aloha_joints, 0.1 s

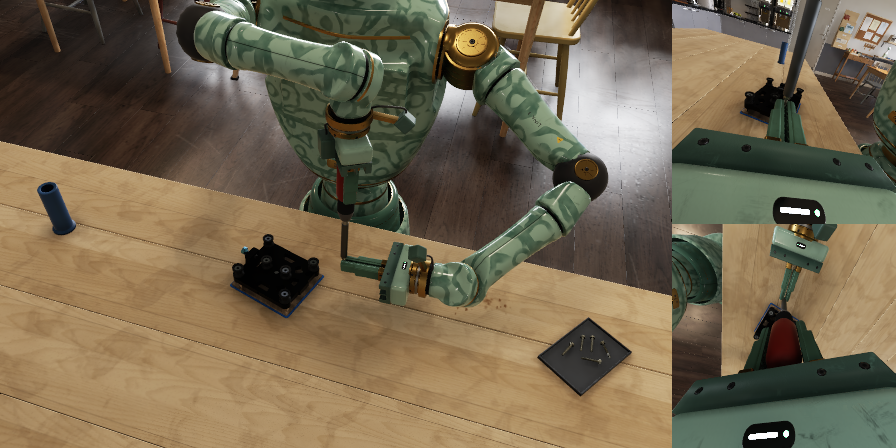R joints 125 -8 -92 68 -105 114 -82, 475 106 285, -1 0 -100, 87 50 -1, 34. L joints 71 56 -91 95 -20 55 -133, 474 114 98, 0 -100 -9, -100 0 1, 3. Torso joints 232. Base. Camera 1168 294 917, -68 -20 -71, -30 95 2
[1.245, 0.970, -1.583, 1.664, -0.344, 0.965, -2.323, 0.02, 2.189, -0.148, -1.613, 1.180, -1.826, 1.994, -1.422, 0.31, 0.232, 0.000, 0.000, 0.000]

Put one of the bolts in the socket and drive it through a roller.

[1.245, 0.970, -1.583, 1.664, -0.343, 0.966, -2.323, 0.00, 2.184, -0.147, -1.611, 1.184, -1.831, 1.993, -1.358, 0.00, 0.232, 0.000, 0.000, 0.000]
